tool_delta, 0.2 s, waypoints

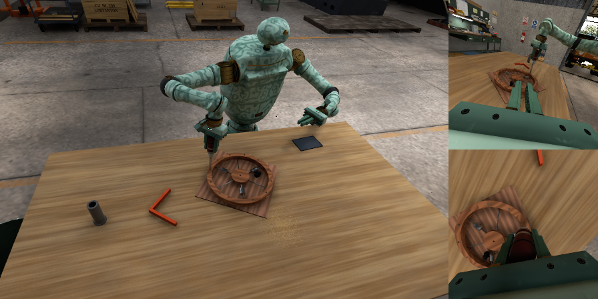R -14 694 786, -6 99 -9, -87 0 50, 35. L 420 670 974, -83 9 -56, -56 0 83, 10. Base. Camera 1631, 4 66 75, 100 -6 0

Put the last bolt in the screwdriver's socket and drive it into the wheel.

R502501490500500496490 L500499500500500500500 B500501500
